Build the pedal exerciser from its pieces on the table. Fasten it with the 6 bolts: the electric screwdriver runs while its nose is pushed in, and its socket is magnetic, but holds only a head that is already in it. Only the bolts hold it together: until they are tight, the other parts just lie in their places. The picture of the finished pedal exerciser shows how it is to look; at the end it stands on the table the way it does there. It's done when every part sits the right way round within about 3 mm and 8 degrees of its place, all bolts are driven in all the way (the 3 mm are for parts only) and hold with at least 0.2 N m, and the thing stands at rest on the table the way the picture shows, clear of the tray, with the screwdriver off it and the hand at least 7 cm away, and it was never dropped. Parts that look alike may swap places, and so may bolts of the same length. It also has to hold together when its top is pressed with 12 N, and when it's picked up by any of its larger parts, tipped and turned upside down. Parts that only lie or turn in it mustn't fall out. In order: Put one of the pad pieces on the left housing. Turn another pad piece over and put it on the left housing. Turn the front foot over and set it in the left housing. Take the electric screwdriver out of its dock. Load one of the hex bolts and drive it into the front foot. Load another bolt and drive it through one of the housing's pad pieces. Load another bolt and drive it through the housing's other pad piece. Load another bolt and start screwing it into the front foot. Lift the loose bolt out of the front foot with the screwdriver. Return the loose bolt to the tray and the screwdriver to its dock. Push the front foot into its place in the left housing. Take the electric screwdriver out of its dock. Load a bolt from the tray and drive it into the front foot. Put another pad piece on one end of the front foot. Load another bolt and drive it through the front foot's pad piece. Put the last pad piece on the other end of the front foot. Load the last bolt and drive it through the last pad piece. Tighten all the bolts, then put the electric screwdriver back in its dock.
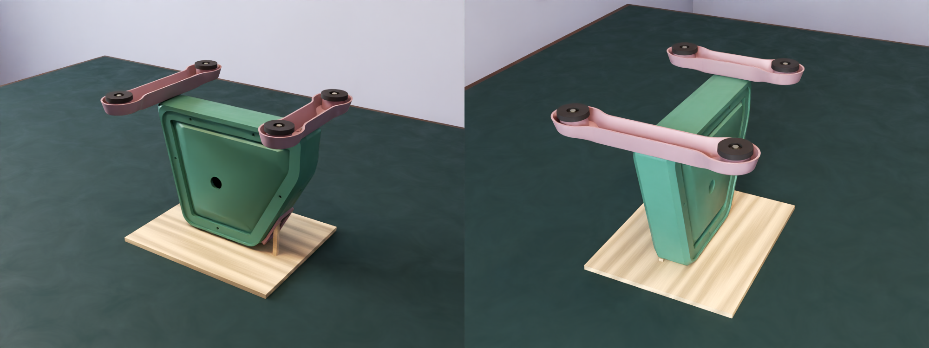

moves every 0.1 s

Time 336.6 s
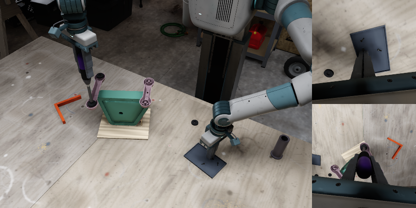C544 R441655451499600500425499566033e434599536 L558740425497600505423501436002e633630423

hold
hold
R500499501
R500499500
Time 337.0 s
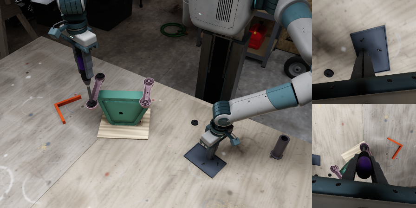C544 R440656451499600500425499566033e434599536 L558740425497600505423501436002e633630423

hold
R500498499
hold
hold
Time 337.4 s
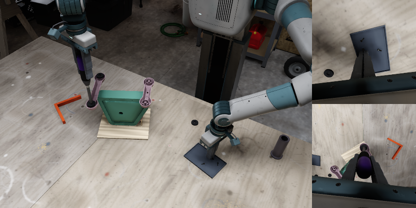C544 R440656451499600500425499566033e434600536 L558740425497600505423501436002e633630423

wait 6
R501500502
R501502502
R501504502
R501504502
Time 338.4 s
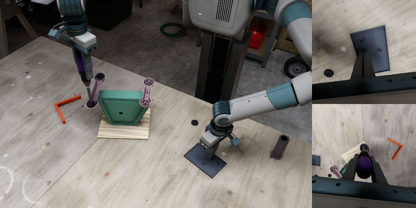C544 R440656451499600500425499566033e434600536 L558740425497600505423501436002e633630423

R501498501
R501498502
hold
hold
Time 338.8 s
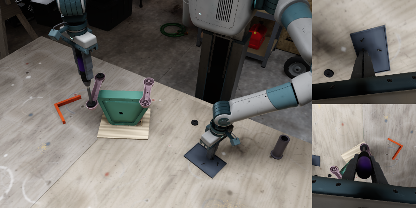C544 R440657451499600500425499566033e434600536 L558740425497600505423501436002e633630423

hold
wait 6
R501499502
R501502502
R501505502
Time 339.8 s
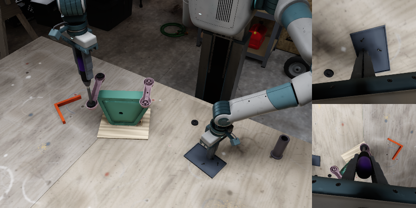C544 R440657451499600500425499566033e434600536 L558740425497600505423501436002e633630423

R500507502
R500508501
R500506501
hold
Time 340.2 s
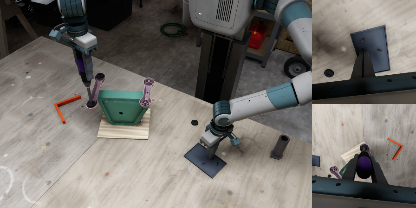C544 R440658451499600499425500566033e434601536 L558740425497600505423501436002e633630423

hold
R500505502
hold
R500506502
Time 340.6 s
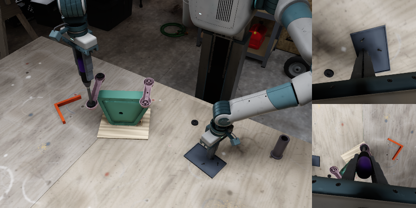C544 R440658451499600500425499566033e434601536 L558740425497600505423501436002e633630423

hold
hold
hold
hold
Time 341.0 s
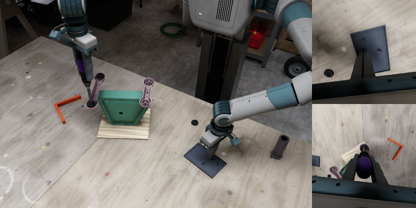C544 R440658451499600499425500566033e434601536 L558740425497600505423501436002e633630423

hold
hold
hold
hold
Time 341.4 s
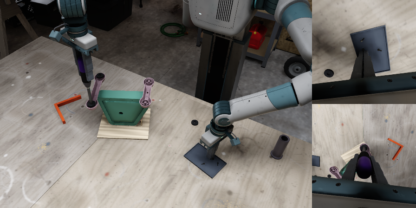C544 R440658451499600500425500566033e434601536 L558740425497600505423501436002e633630423

Re500516495
hold
hold
hold
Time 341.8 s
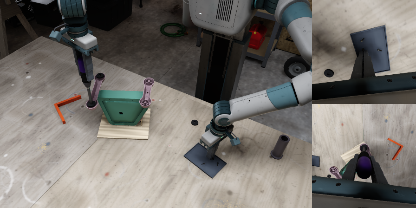C544 R440658451499600500425499566033e434604535 L558740425497600505423501436002e633629423

hold
hold
R501505502
hold
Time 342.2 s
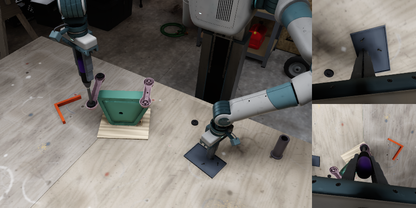C544 R440658451499600500425500566033e433604536 L558740425497600505423501436002e633629423

R501506502
hold
hold
hold
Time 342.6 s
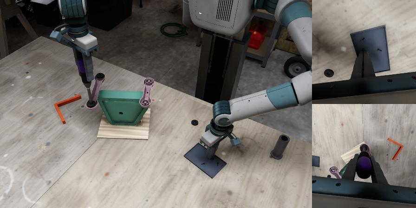C544 R440658451499600499425499566033e433604536 L558740425497600505423501436002e633629423

R500506501
hold
hold
hold
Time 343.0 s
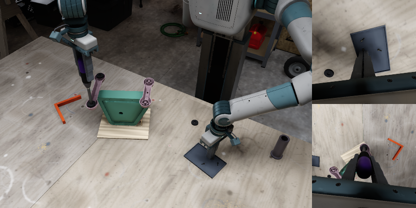C544 R440659451499600500425499566033e434604535 L558740425497600505423501436002e633629423

hold
R500506502
hold
hold
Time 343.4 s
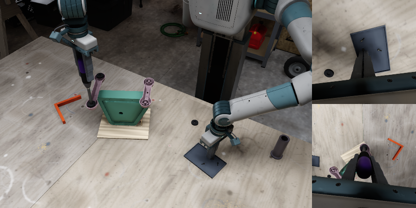C544 R440659451499600500425499566033e434604535 L558740425497600505423501436002e633629423

hold
hold
hold
hold
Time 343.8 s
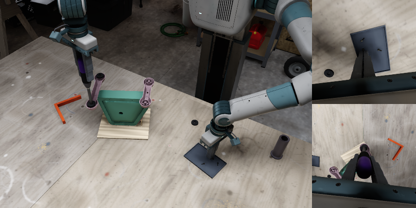C544 R440659451499600500425499566033e433604535 L558740425497600505423501436002e633629423

hold
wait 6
Re501518495
hold
hold
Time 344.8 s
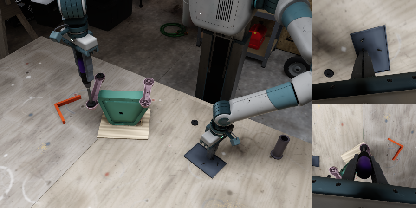C544 R440659451499600500425499566033e433607535 L558740425497600505423501436002e633629423

hold
hold
hold
hold
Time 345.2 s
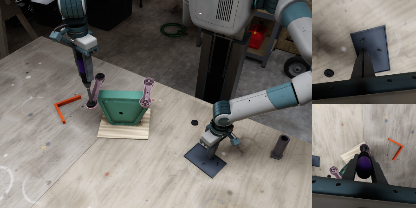C544 R440659451499600499425500566033e433608535 L558740425497600505423501436002e633629423

hold
hold
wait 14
R501506501
R505504502501500503500
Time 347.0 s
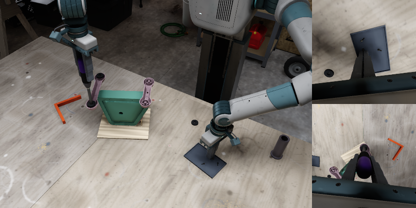C544 R440659451499600499425500566033e433608535 L558740425497600505423501436002e633629423

R511503502501500508500
R518502501501500514500
R523502500501500518500
R526503499501500520500e515487482
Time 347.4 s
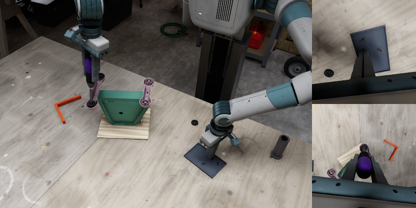C544 R444659451486599500426490566033e435606533 L558740425497600505423501436002e633629423

R526505499501500521500e518481480
R523506499500500518500e518479482
R519506500500500515500
R512504501499499510500e511488489
